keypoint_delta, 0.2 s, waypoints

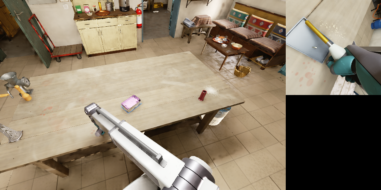R -317 880 436, -45 84 -32, 88 47 1, 0, tips 36 65 102, 19 31 75, 5 29 74, -8 25 72, -21 27 71. Base. Camera 904, 0 73 68, 100 0 0

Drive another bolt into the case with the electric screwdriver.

R508503498473483511471488508t497508495i500500478m500500492r500502480l503501474 B500501500
